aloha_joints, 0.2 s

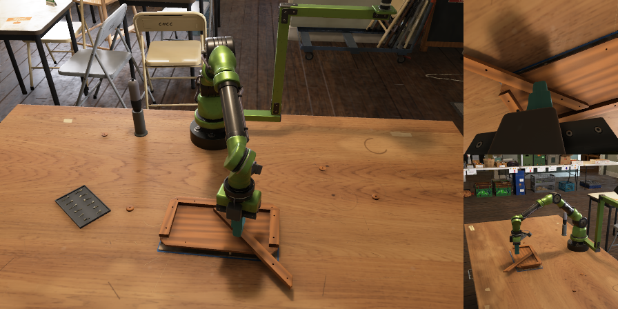R joints -10 43 2 74 -22 74 6, 511 108 88, 0 0 -100, -25 -97 -1, 0. Camera 1166 121 830, -79 -4 -61, -6 100 1
[-0.181, 0.758, 0.041, 1.285, -0.388, 1.293, 0.113, 0.00]

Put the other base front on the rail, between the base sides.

[-0.169, 0.759, 0.086, 1.281, -0.425, 1.300, -0.063, 0.32]
